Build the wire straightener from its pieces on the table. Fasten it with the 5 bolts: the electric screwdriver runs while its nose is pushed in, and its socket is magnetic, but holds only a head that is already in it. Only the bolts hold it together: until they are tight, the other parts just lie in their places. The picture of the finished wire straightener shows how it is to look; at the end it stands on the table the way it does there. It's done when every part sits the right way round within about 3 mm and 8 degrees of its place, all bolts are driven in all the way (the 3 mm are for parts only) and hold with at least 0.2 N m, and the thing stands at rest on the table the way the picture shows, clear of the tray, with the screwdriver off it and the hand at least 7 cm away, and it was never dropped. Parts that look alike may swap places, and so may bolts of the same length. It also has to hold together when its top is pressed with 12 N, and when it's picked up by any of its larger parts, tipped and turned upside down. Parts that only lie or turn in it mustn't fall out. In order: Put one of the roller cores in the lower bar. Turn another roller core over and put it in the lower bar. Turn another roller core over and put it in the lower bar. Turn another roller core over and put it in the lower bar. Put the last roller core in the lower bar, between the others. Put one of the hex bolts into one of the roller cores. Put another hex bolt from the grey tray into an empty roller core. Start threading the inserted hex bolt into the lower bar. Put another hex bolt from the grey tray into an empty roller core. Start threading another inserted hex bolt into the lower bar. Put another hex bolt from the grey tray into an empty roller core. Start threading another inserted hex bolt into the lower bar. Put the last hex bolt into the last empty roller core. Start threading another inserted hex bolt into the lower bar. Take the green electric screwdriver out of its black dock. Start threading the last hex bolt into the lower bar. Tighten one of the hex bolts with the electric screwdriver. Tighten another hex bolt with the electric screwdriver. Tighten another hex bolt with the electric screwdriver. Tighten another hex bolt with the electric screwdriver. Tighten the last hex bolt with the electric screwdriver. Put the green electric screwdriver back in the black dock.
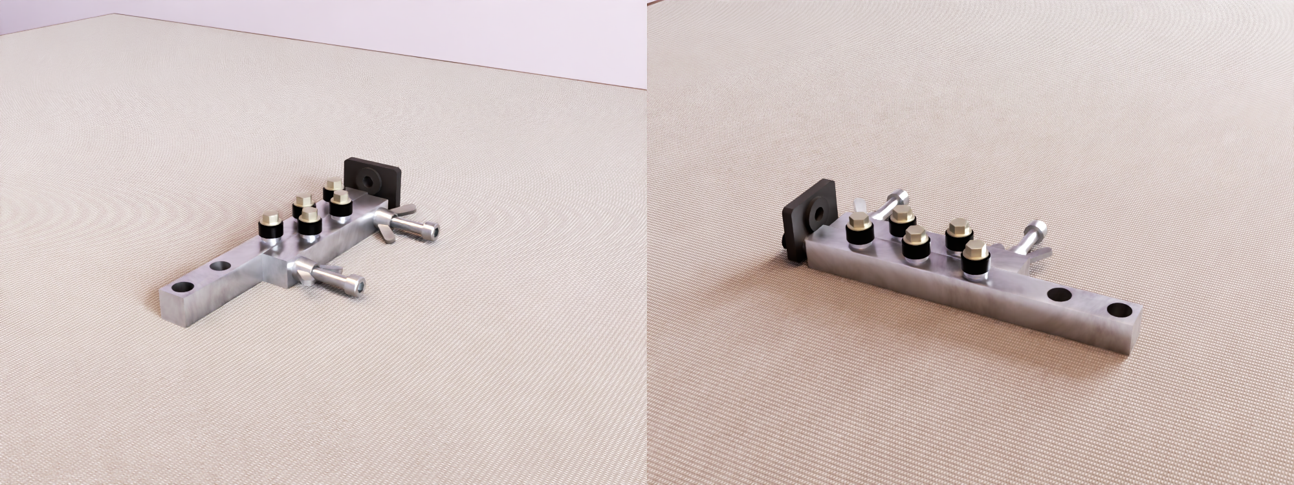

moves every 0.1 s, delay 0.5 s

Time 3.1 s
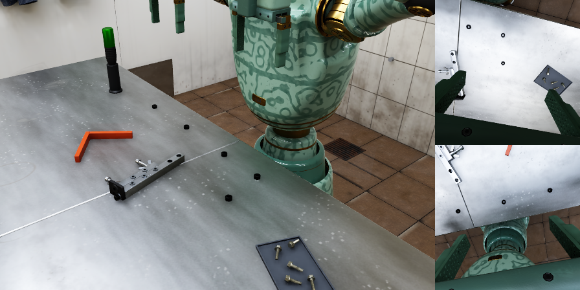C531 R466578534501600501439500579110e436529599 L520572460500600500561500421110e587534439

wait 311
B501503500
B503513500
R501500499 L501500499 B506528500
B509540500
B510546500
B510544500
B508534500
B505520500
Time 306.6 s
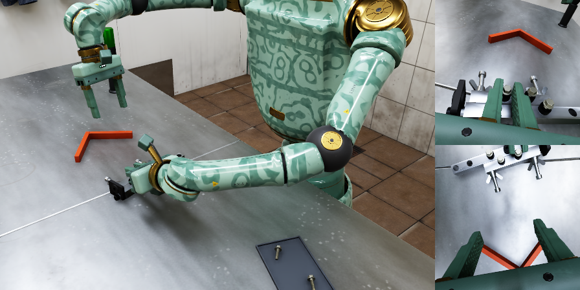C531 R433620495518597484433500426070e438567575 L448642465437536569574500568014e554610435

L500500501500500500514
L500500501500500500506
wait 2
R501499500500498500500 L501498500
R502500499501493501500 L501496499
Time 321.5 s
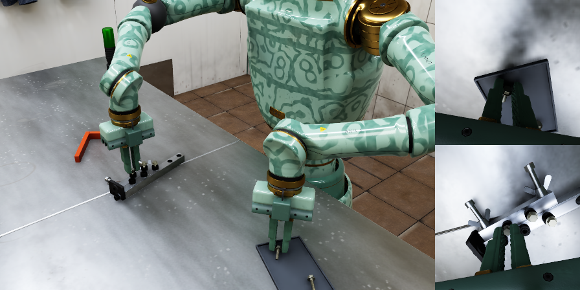C531 R449643465500600499592500540009e455570534 L529652409496598482597499476014e601581412

R501502502501554499500
R501502501501554499500
R501502501501554500500
R502502501500554500500
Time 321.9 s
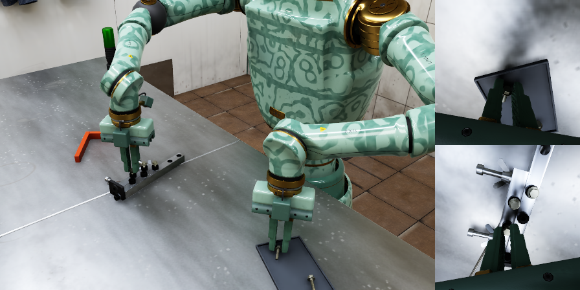C531 R449643465499600499593500463009e455571535 L529652409496598482597499476014e601581412

R502502501500554499500 L500498500
R501502501500554499500 L500495500
R501503500500554499500 L499491500
R501503500500554499500e501511501 L498486501501499500500
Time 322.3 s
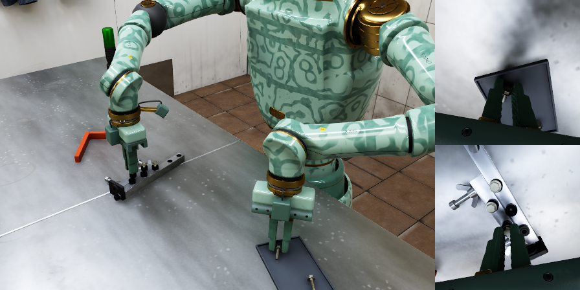C531 R449643465499600500538500408009e455573535 L529652409496598482597499476014e601581412

R501502500500554500500 L494483504503498499500
R501502500500554500500 L488481508506495499500
R501502500499554499500 L479481513511492498500
R501501500499554499500 L470482518515489497500
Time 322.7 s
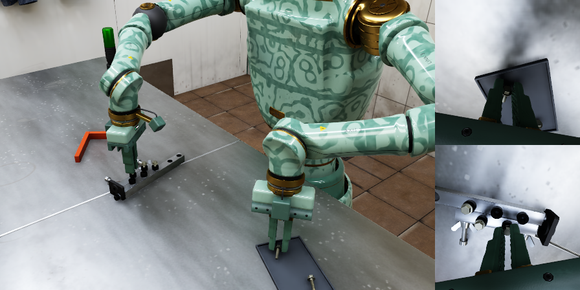C531 R449643465499600501451501413009e455575535 L529650409496598482597499476014e601580412

R501501500499549500500 L463484522518486498500
R501501500500540500500 L459486525520484499500
R500501499499527500500 L457486527521484500500
R500501499499512499514 L456485527521484502500
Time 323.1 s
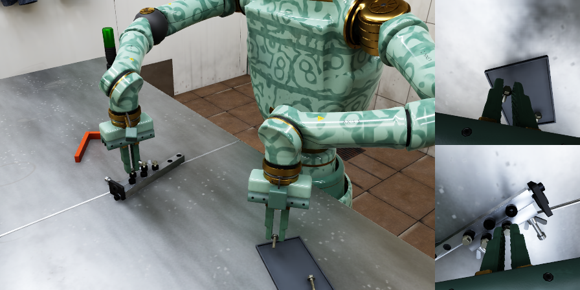C531 R449643465500600502407500464009e455578536 L525643411498599489598500481014e596578411

R500501500499503500504 L457486526520484504500
R501500500 L458487525520484505500
R501499500500500500500 L458490526521483506500
L456494526521483507500
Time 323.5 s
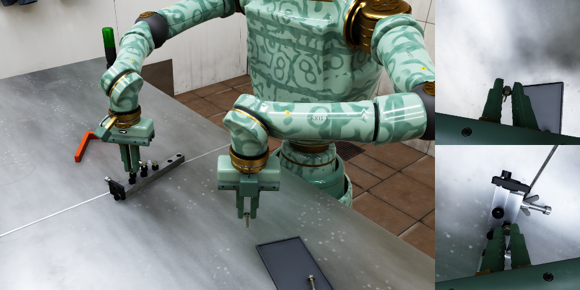C531 R449643465501600502404500528009e456580536 L509636421501599516600499502014e579577411

R500498500 L455498525520483508500
R500496501 L454501526519483510500
R500491503499497500500 L455503527519482512500
R498487507499494501500 L456505527518482513500
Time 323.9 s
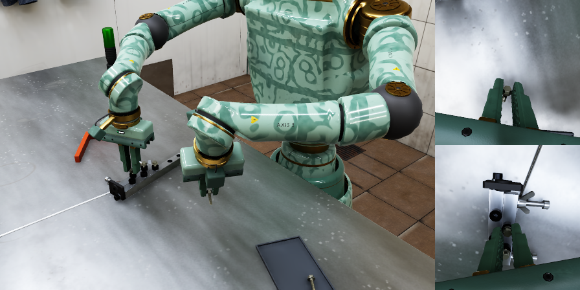C531 R449643464501600501406501534013e456581536 L488630434486587548596499529014e568580414

R495483513497487501500 L458506525516483513500
R491479520496478501500 L460507524515484513500
R486477528494470500500 L467508521512486512500
R483477535493464499529 L476509515508489509500
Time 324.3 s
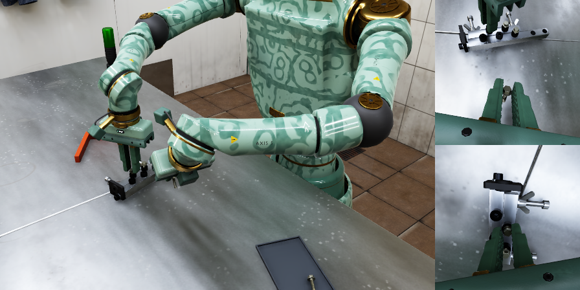C531 R449642465501600501406501533013e455580537 L470630443466570563587499549014e560589419

R481477538492460498500 L486508509505493506500
R480477537492459497540 L494507504502496504500
R482479534493462497528 L499505502
R485483530495467496500
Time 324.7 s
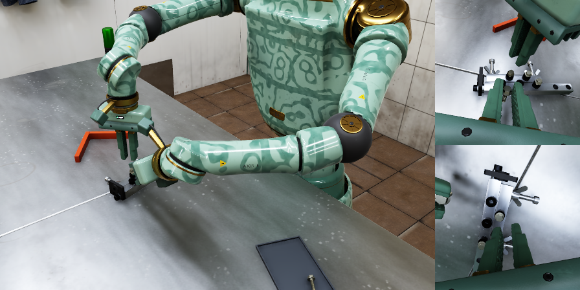C531 R446635471500600496400500509013e447575549 L452632454440545566574499567014e557602427

R488487522496475496500
R491491514498484498500
R495495508499492499500
R499498503500497499500 L501500500
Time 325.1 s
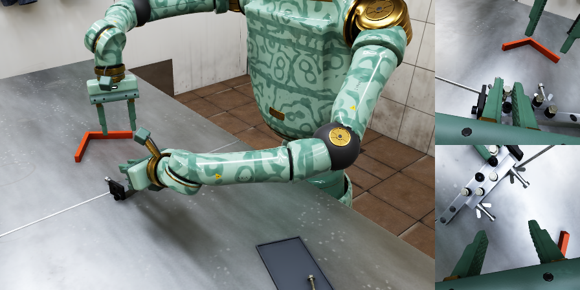C531 R438625487508599486412500453071e439571569 L447635457431536563567499574014e556607431

hold
hold
hold
hold
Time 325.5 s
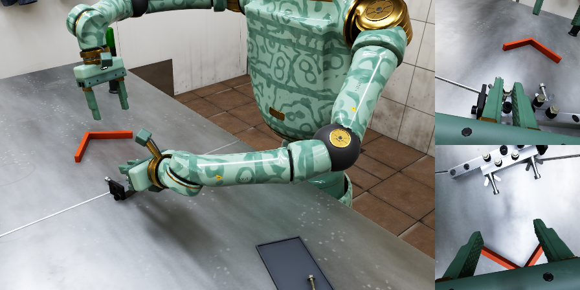C531 R433620495517597485432500427070e438568575 L447636458431536563567500574014e556607431

hold
hold
hold
hold
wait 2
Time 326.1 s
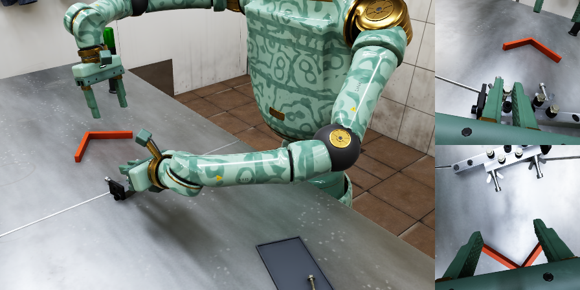C531 R433620495518597485433501426070e438568575 L447636458431536563567500574014e556607431

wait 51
L502499501
L503500502
L504502503
L503503503
L502503503
L501502502
L501502502
L501502501501500500500
L501502501
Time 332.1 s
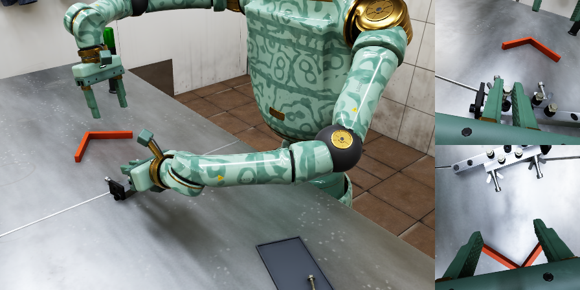C531 R433620495518597485433501426070e438568575 L448637458431536563567500574014e558607431

L500502500
L500503500
L501504500
L501505500
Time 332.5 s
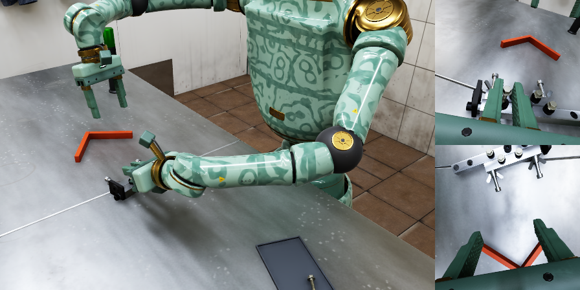C531 R433620495518597485433501426070e438568575 L448638459431536563567500574014e558608431

L500505500
L500504500
L500503500
L500503500
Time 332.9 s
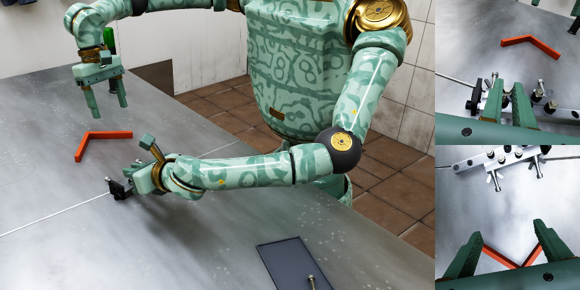C531 R433620495518597485433501426070e438568575 L448639459431535563567499574014e557609432

hold
hold
L501501500
hold
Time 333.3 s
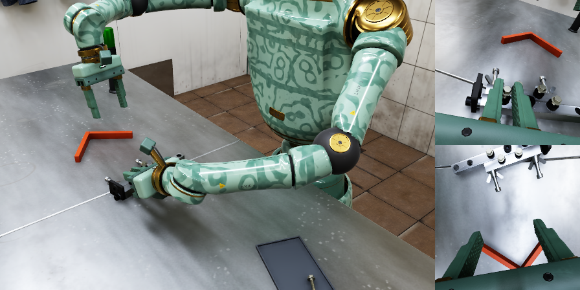C531 R433620495518597485433501426070e438568575 L448641459431535563567499574014e557610433

L500500500
hold
hold
hold
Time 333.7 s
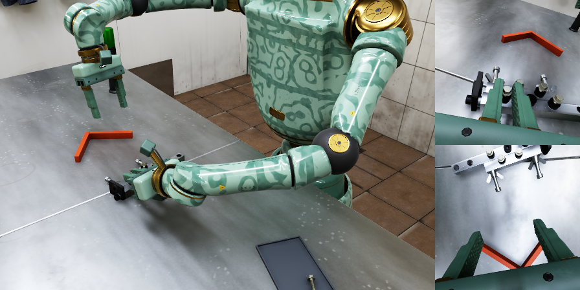C531 R433620495518597485433501426070e438568574 L448642459431535563568499574014e557610433

hold
hold
hold
hold
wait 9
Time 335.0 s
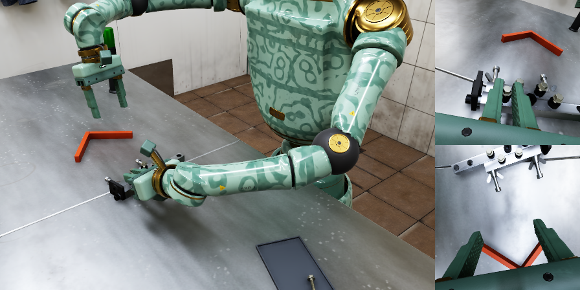C531 R433620495518597485433501426070e438568575 L448642459431535563568499574014e557610434

hold
hold
hold
hold
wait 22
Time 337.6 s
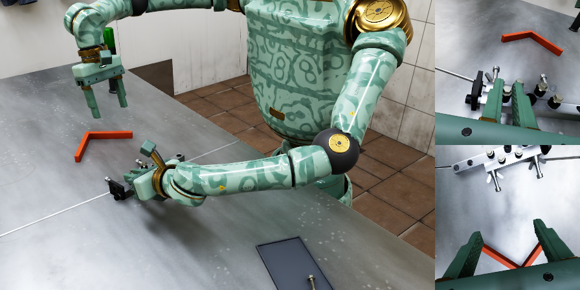C531 R433620495518597485433501426070e438568575 L448642459431535563568499574014e557610434

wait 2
R500499500 L500500501
R500499500499500501500
hold
L499500501
L500500500
hold
L501500500
hold
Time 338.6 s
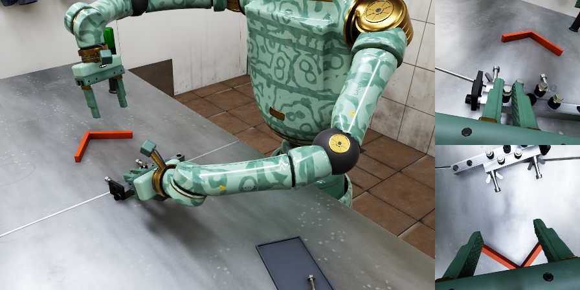C531 R433620495517597484433500426070e438568575 L448642459431535563567499574014e557610433

L501500501
L501500502
hold
L500499501500501500514
L500499501500501500506
L500499500500500500500
